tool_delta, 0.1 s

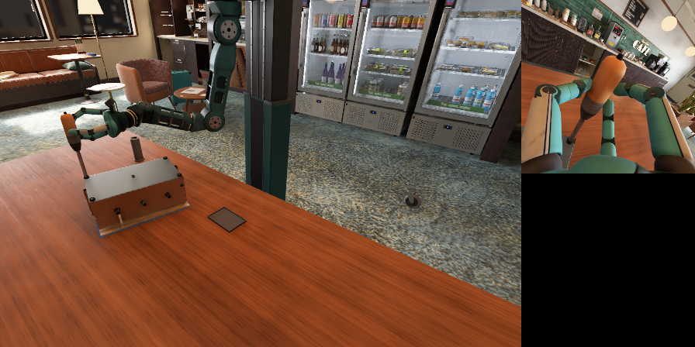R -593 326 842, -85 0 -52, -52 3 85, 31, tips 0 -35 152, 15 9 148, -16 9 149. Base. Camera 616, 0 50 87, 100 -1 0

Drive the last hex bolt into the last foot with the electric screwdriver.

R495501499500499500485t500533485i490482491m504482494 B500500500
